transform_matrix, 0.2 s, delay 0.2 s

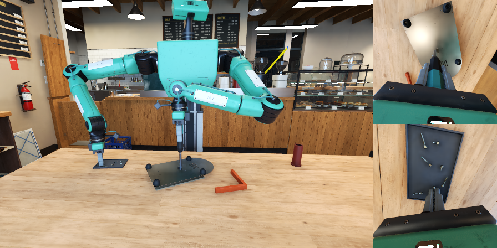R 343 -433 15, 0 -1 -100, 90 43 0, 2. L 405 -14 184, 0 1 -100, -100 -1 0, 28. Base. Camera 1146 82 431, -97 -9 -24, -9 100 -1
right matrix: -0.428 0.904 0.002 0.343 0.904 0.428 -0.005 -0.433 -0.005 -0.001 -1.000 0.015; gripper: 0.002
left matrix: 0.011 -1.000 0.001 0.405 -1.000 -0.011 0.009 -0.014 -0.009 -0.001 -1.000 0.184; gripper: 0.028
base: 0.000 0.000 0.000

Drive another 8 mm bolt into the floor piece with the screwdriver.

right matrix: -0.428 0.904 -0.002 0.347 0.904 0.428 0.004 -0.427 0.004 0.000 -1.000 0.038; gripper: 0.000
left matrix: 0.011 -1.000 0.004 0.406 -1.000 -0.011 0.006 -0.014 -0.006 -0.004 -1.000 0.192; gripper: 0.000
